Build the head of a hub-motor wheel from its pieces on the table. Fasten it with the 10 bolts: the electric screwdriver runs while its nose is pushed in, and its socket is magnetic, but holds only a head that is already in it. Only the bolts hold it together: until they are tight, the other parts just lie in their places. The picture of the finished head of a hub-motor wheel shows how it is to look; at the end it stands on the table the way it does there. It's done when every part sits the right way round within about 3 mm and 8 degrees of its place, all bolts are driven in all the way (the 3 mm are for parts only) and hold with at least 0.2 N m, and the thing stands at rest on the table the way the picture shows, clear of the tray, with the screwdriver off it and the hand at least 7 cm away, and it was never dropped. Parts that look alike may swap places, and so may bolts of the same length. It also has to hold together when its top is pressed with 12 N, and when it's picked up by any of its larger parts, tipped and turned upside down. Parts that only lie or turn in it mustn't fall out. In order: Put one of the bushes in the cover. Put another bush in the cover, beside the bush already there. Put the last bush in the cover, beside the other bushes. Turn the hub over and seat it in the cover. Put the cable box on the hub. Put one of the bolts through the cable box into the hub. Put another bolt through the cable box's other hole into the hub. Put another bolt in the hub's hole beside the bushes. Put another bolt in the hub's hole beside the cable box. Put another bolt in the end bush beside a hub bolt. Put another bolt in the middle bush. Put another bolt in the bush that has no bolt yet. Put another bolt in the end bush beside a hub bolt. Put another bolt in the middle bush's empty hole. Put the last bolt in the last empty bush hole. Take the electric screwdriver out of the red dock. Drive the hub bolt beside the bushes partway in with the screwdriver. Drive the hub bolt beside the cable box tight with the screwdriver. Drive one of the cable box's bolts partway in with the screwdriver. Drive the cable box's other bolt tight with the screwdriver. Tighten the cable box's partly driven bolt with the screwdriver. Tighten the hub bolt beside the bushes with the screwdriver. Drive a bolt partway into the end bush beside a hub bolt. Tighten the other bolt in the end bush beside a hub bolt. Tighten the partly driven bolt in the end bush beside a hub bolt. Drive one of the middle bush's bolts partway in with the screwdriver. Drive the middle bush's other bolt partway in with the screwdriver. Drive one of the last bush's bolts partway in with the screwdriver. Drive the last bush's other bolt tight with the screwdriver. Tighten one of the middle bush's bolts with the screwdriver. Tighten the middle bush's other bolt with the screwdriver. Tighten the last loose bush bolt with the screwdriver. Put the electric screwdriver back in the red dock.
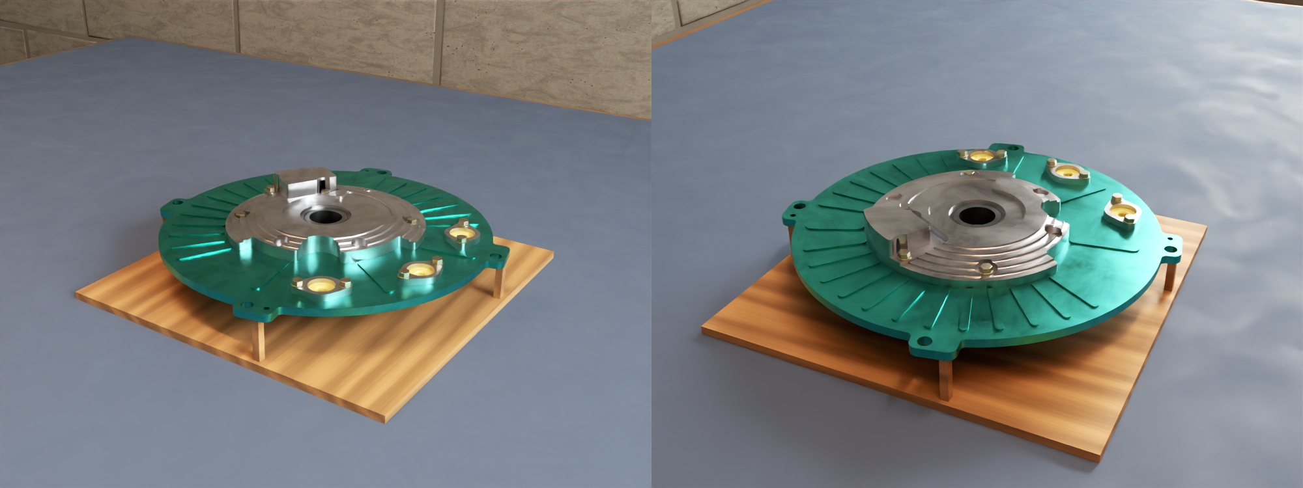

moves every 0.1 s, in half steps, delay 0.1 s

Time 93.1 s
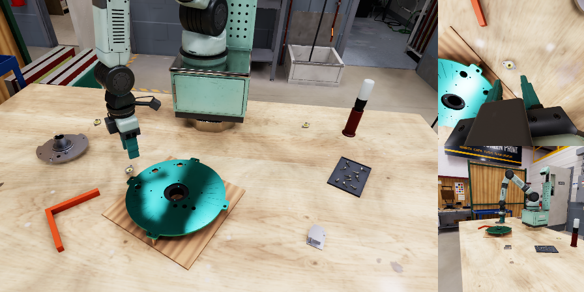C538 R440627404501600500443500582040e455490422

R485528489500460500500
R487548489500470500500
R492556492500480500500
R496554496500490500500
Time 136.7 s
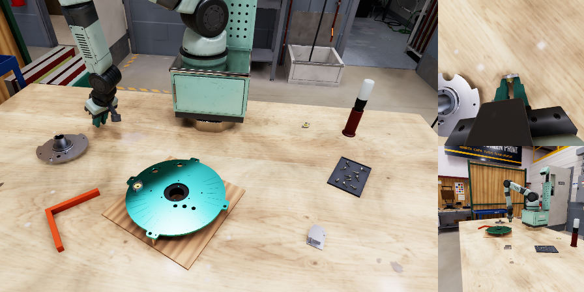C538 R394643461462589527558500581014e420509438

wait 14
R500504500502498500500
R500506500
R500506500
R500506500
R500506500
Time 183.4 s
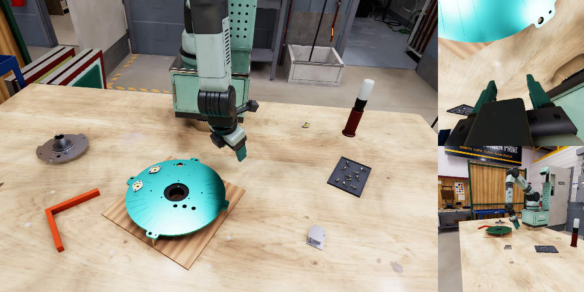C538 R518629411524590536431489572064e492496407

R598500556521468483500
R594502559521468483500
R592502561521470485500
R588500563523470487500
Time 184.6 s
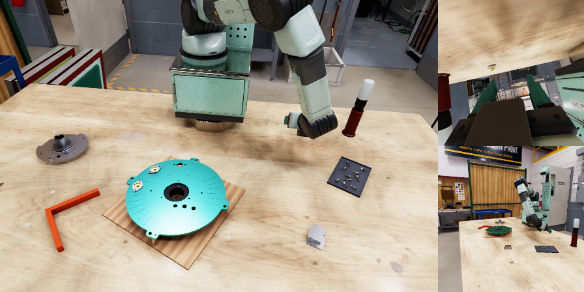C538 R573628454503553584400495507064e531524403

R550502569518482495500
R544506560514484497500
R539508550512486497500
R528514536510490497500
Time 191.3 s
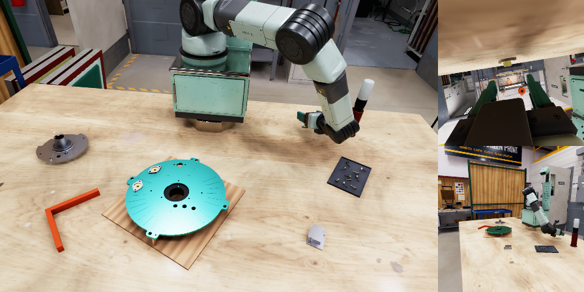C538 R587634473489538592401500488064e549544411

R500508500500504500500
R500510500500506500500
R500510500500506502500
R502510500500506502500
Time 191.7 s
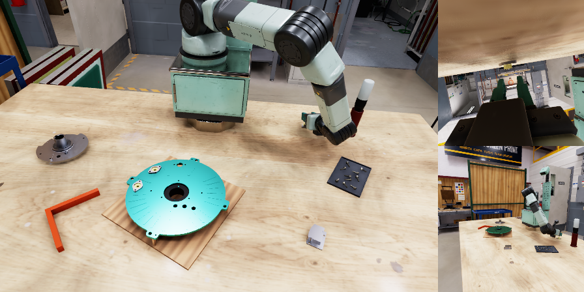C538 R587635473492538592400500491026e548545410

R502510498498506500500
R500508498498508500500
R502508500500508500500
R502508500
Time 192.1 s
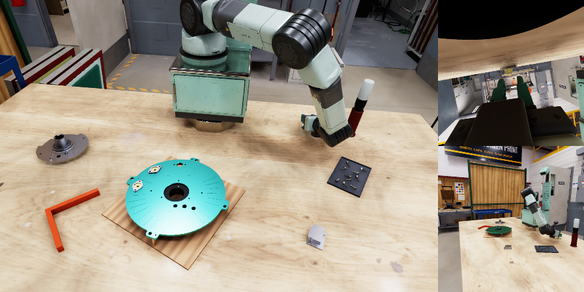C538 R588637472497539592400499497026e547546409

R500510500
R500510500
R500510502
R500508500
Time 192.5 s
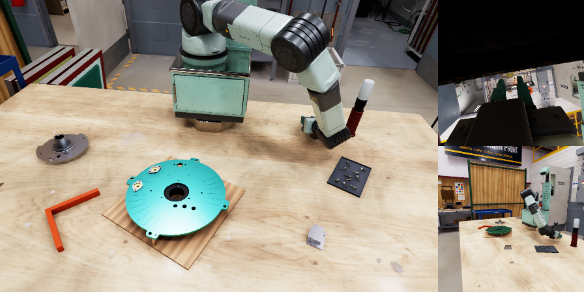C538 R588639473498539592400500498026e547548409

R498506500
hold
R500504500
R502504500
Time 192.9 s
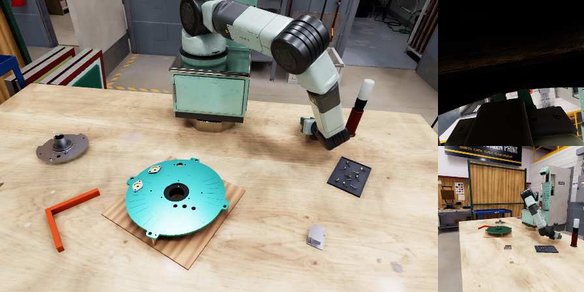C538 R588641473498539592400500497026e547549409

hold
R500502500
hold
hold
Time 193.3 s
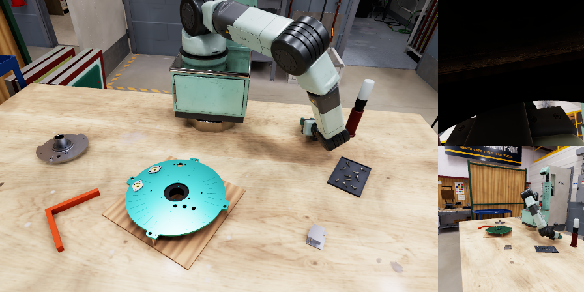C538 R588641473497539592400500497026e547549409

hold
hold
hold
hold
hold
hold
R500500500500500500474
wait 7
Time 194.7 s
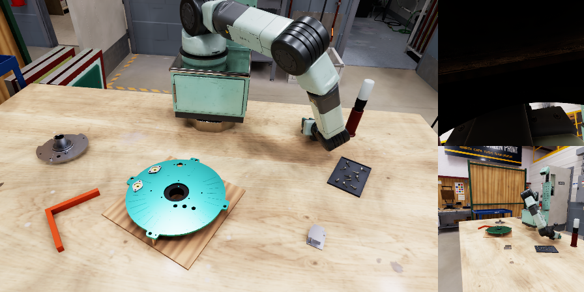C538 R588641473497539592400500497015e547549409

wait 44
R500500502e513492511
Re532480528
Re542474540
Re545474545
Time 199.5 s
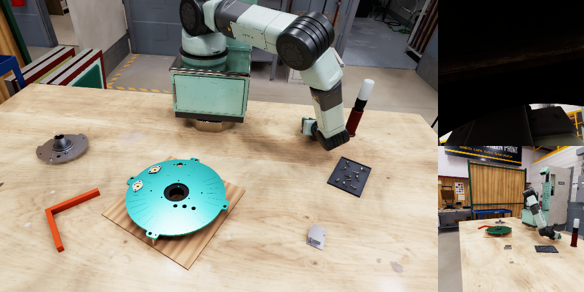C538 R588641473498538592400500498015e550547411

Re545478549
Re545482553
Re543488556
R500498500e537488554
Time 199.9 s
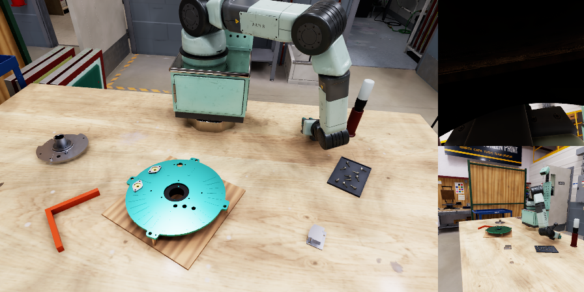C538 R588641473498538592400500498015e560543422

R500488500
R500476500498500500500
R496462498488496501500e501440520
R494454494474492500500
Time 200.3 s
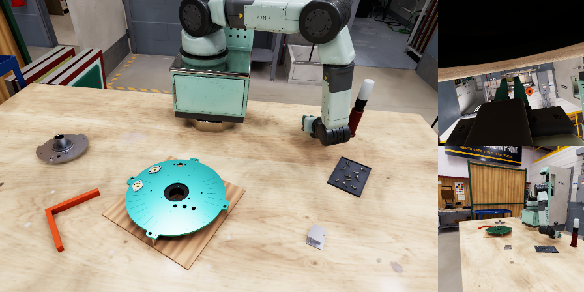C538 R588638473498540592400499498015e565539429

R494458492462488498500
R491468490456486497500
R491480487452484495500
R493488484451484493500
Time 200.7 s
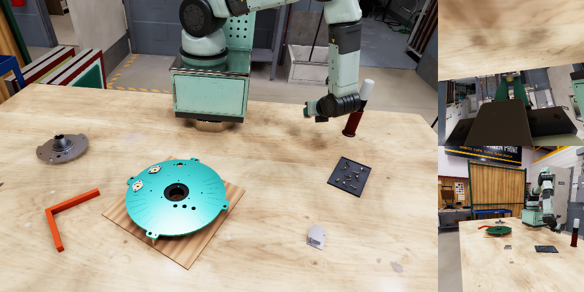C538 R586630471491565575401499489015e565518439

R497494484451486491500
R497498484451486491500
R499500484451484489500e497452584
R499502482451484489500
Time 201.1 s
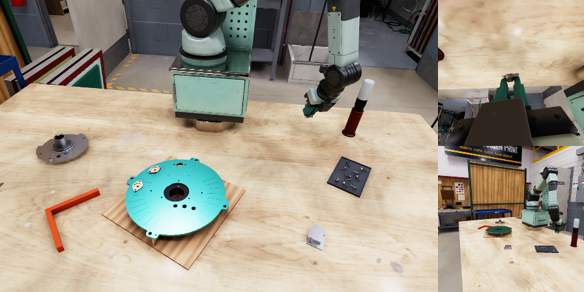C538 R585629467489588546402500478015e564503455

R499504484453486487500
R499506484453486485500
R495508484453486485500
R489510487453486483500
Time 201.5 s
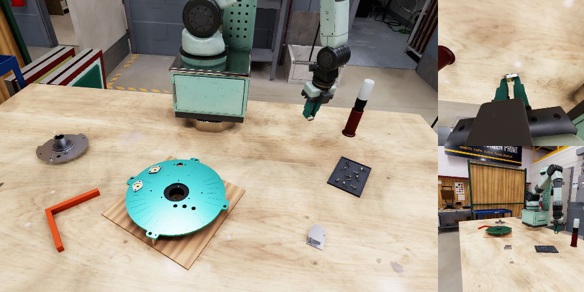C538 R585630464496599511406500467015e563496472

R483510487455486483500
R477512489459486482500
R473516492461486482500
R472520496465488482500
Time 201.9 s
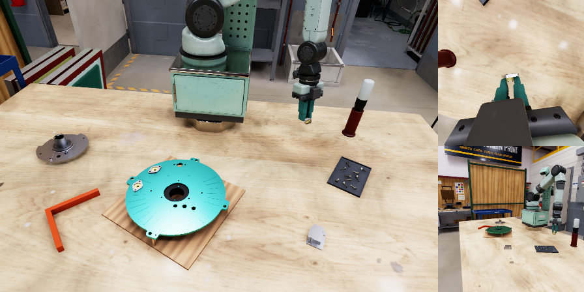C538 R581633461510597479410500457015e563495486

R472524498471490484500
R476526497477492487500e527544512
R486530499486496493500
R494530498494498496500
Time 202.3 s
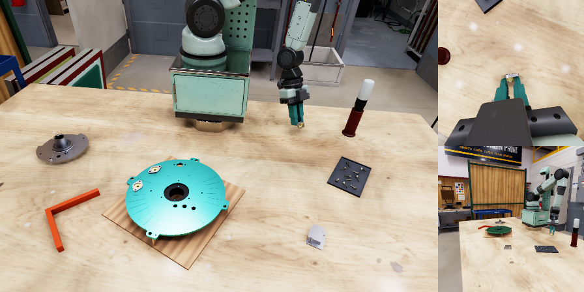C538 R575638460521590461413500451015e567503491

R498522500
R500516500
R500508500500500500500
hold
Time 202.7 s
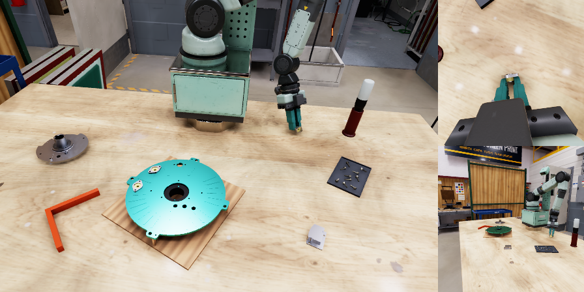C538 R575643460523589460413500451015e571509491

hold
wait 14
R500502500
R500504500
R500506500500500498500
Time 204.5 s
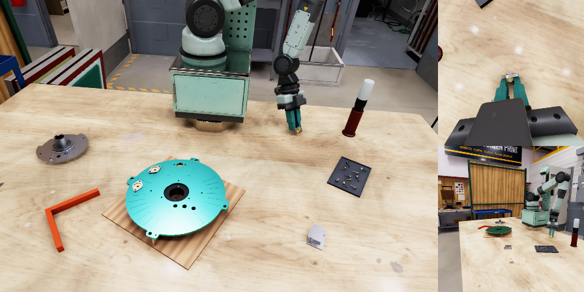C538 R575643460523589460413500451015e571510491

R500506500
R500504500
R500504500
R500504498
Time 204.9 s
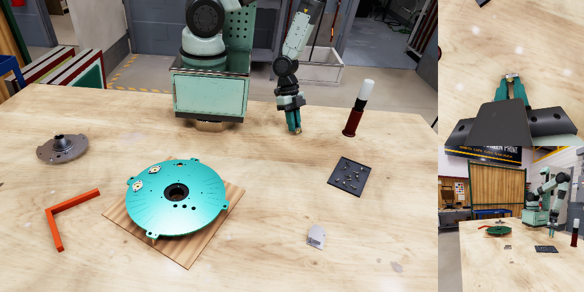C538 R575644460523588460413500451015e572511490

R500504498
R500504500
R500504500
R500500500
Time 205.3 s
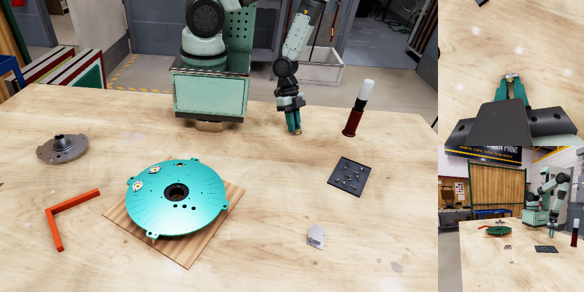C538 R575645460523588459413500451015e572512490

hold
hold
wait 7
R500500500500500500515
hold
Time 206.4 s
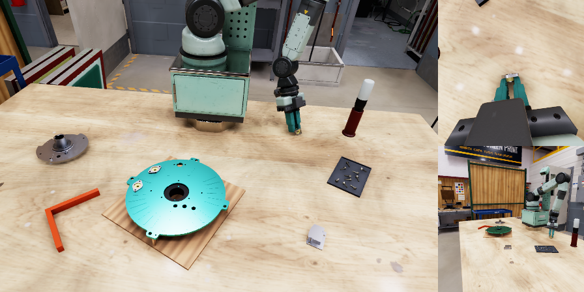C538 R575645460523588460413500451015e572512490

hold
hold
hold
hold
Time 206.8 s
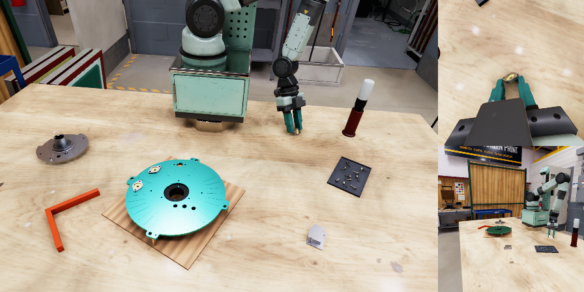C538 R575645460523588460413500451030e572512490

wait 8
R500494502
R500474502
R500454502
R500444500
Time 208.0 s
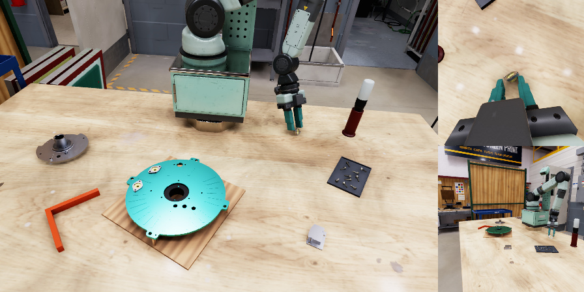C538 R575641460523588460413501450030e571509491

R500446500e464444502
R500468500
hold
hold
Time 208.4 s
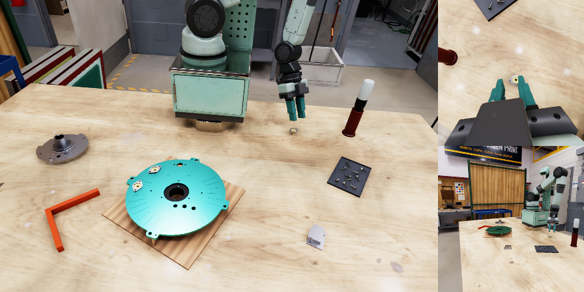C538 R575632460524589460413501450030e564498491

hold
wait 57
R500500500500498502510
R500500500504492504500
R500502500508484508500
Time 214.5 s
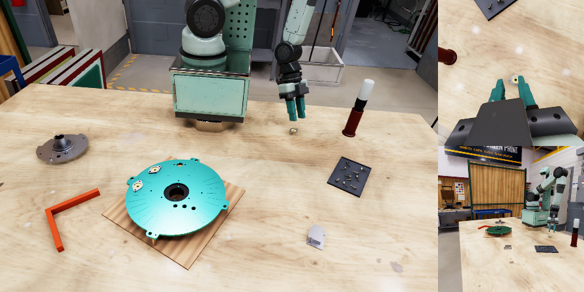C538 R575632460523589460414500449034e564498492

R498506500513474513500
R498506500515466517500
R498506500517460519500
R498506498517454521500
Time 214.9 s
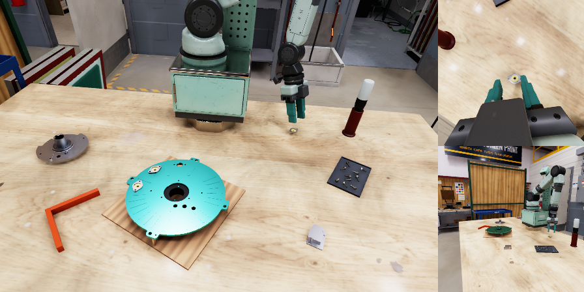C538 R574633460521594474427497432040e564496482

R498508498515452521500
R498508498513452519500
R498506496513452519500
R498504496511454517500
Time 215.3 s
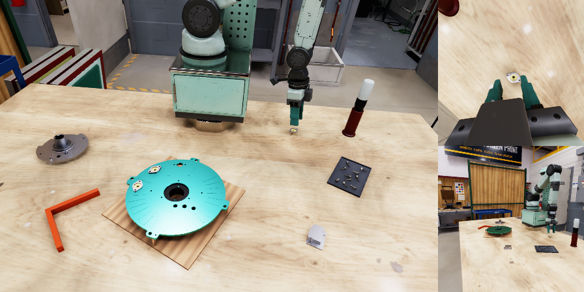C538 R574635460512599491456497410040e562495470

R500504496509458515500
R500508496507464514500
R500516494505470512500
R498526496502478508500
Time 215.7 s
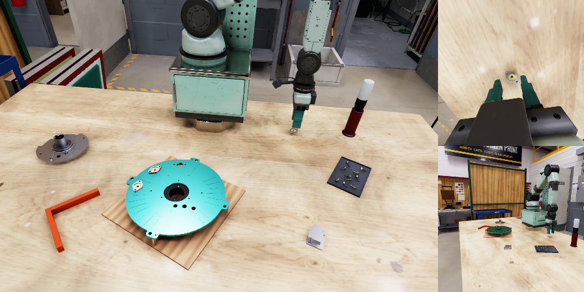C538 R573636459502600500485500401040e561496463

R500532498
R502530500500498500500
R502522500
R498514500
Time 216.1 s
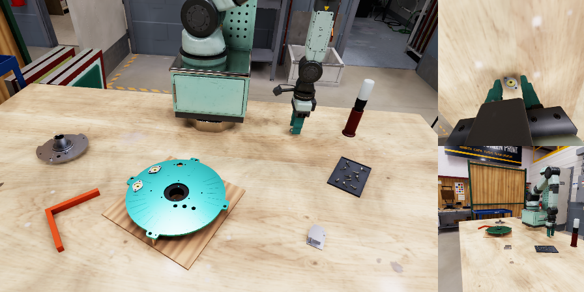C538 R573642459500600501492501400040e565502461

hold
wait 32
R500500500500500500460
hold
hold
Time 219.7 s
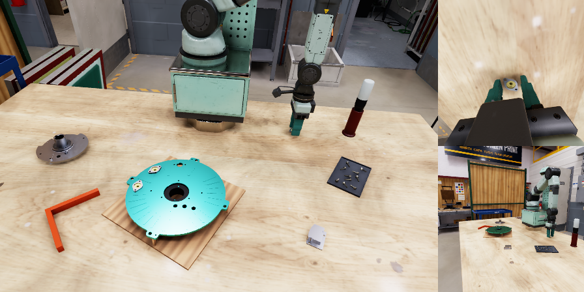C538 R573644459500600501492501400040e566503460

hold
hold
hold
hold
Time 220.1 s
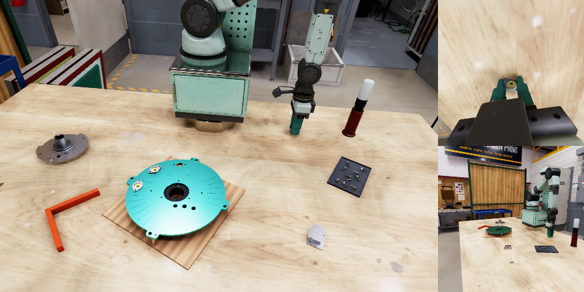C538 R573644459500600501492501400026e566503460

hold
hold
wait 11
R500494500
R502480500
